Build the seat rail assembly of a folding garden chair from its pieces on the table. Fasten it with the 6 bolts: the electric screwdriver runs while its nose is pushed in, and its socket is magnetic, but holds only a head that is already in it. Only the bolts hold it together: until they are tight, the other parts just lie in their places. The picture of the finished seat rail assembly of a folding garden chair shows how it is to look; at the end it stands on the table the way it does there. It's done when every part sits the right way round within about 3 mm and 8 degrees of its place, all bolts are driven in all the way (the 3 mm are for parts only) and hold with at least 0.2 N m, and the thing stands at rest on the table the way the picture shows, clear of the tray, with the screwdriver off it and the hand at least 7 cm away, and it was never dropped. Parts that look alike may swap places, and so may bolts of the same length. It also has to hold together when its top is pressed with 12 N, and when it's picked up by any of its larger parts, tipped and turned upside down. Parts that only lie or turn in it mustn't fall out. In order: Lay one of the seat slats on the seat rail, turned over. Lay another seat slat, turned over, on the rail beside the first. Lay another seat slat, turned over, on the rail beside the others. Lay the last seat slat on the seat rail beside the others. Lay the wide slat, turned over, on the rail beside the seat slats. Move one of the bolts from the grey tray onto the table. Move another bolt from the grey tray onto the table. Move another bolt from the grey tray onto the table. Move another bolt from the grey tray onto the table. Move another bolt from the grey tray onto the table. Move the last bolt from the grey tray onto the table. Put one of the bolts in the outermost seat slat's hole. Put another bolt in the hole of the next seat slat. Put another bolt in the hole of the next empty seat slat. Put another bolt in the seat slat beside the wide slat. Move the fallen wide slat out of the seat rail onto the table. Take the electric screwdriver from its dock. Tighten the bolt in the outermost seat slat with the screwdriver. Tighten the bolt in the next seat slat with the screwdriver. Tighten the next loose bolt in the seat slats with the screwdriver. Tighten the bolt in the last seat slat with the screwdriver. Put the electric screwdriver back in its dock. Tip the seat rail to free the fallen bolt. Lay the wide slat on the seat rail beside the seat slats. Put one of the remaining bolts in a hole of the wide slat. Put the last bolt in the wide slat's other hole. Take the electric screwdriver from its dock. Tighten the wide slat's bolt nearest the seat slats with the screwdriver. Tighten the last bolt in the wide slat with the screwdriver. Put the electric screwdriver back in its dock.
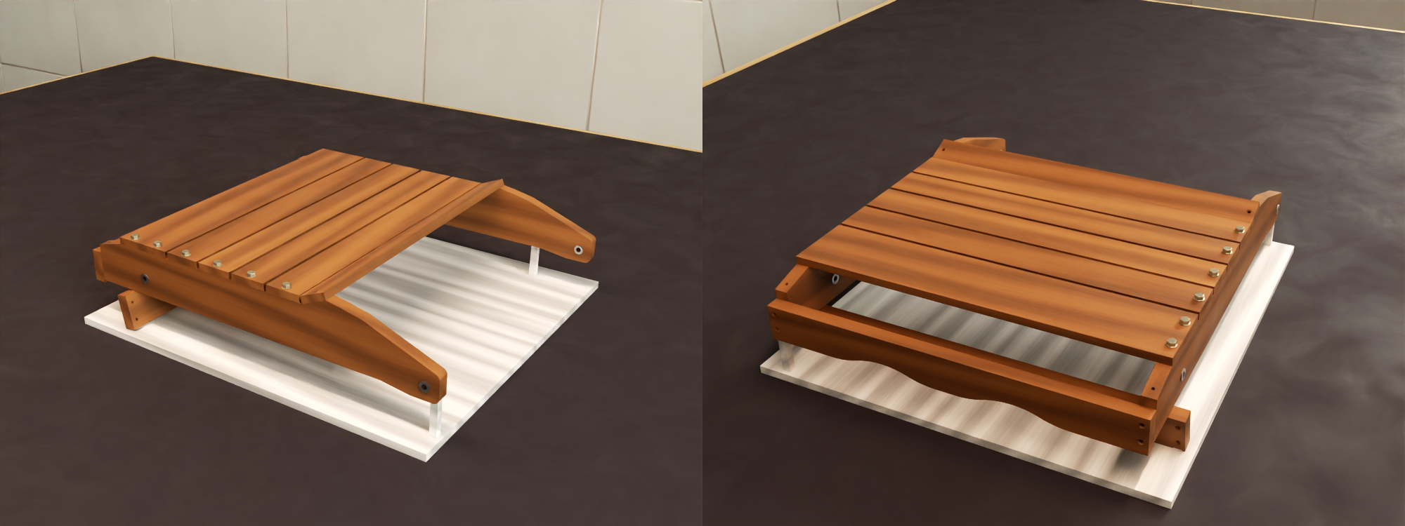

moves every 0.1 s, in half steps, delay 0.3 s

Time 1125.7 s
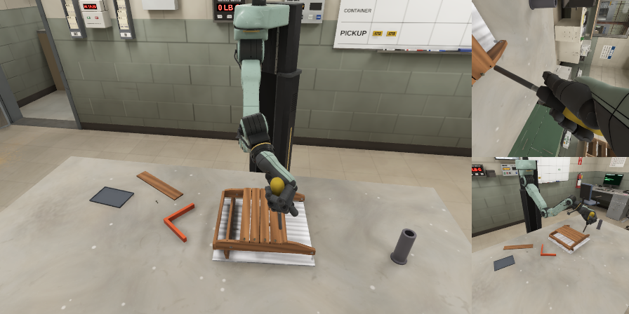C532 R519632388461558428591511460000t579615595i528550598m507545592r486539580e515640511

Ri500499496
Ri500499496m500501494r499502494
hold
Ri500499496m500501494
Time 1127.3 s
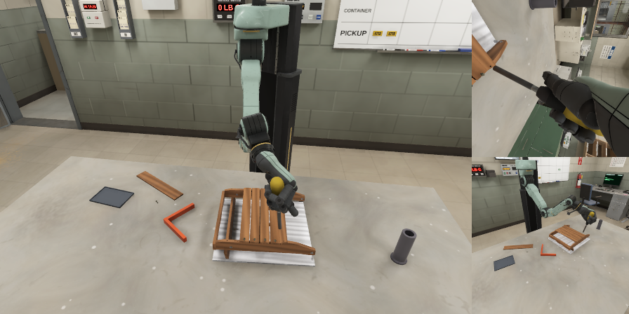C532 R519632388461558428591511460000t579615595i528547594m507543589r486537577e515640511

R505508517478500515500i500499496
R503504512484500510500m500501494
R501500506491500505500r499503494
R500500503i500499496m500501494
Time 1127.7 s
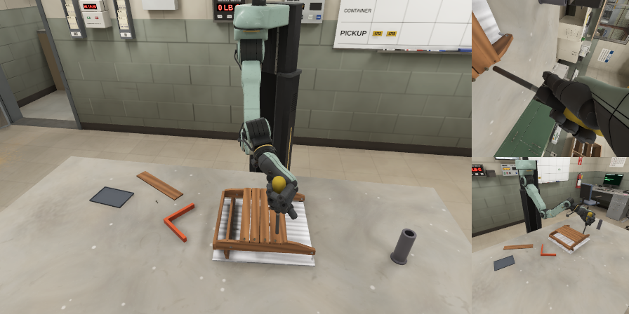C532 R520633390457543421590514459000t579615595i528546593m507542589r486536576e517648519

Rm499501494
hold
Ri500499496m499501494
hold
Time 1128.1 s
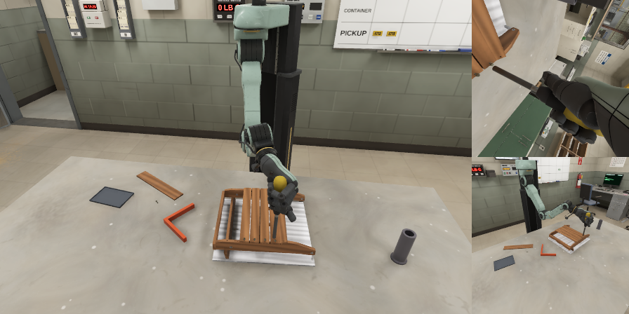C532 R520633392455534418589515457000t579615595i528545593m507542588r486536575e518651523

Rm500501493
Ri500499496
Rr499503494
Ri500499496
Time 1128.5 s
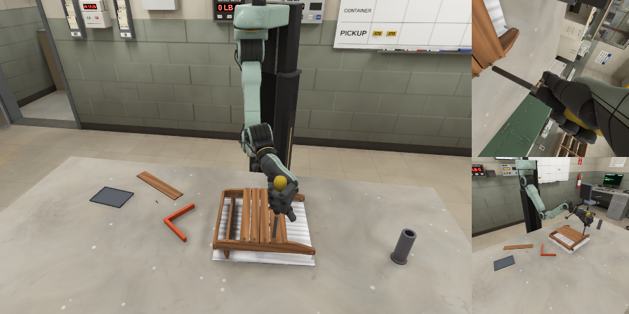C532 R520633392455534418589515457000t579615595i528544592m507541587r486536575e518651523

hold
Ri500499496
hold
Ri500499496
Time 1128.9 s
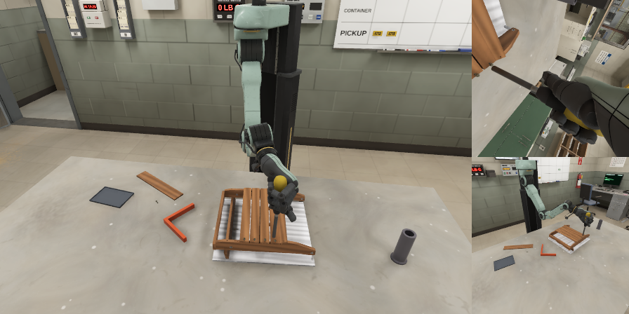C532 R520633392455534418589515457000t579615595i528544591m507540587r486535574e518651523

Rm499502493
Ri500499496
hold
Ri500499496
Rr498503494
Ri500499496
hold
Ri500499496m500502493r499503494
hold
Ri500499496
Rm499502493
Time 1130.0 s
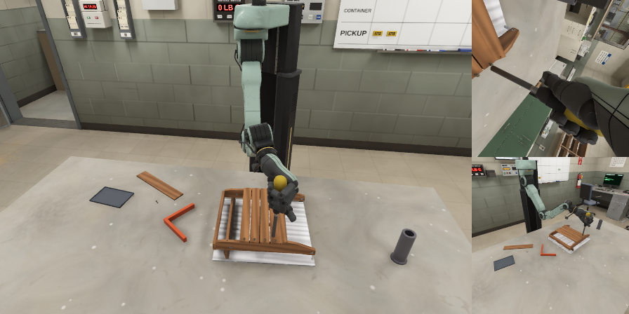C532 R520633392455534418589515457000t579615595i528542590m507540586r486535574e518651523

Ri500499496
hold
Ri500499496
hold
Ri500499495
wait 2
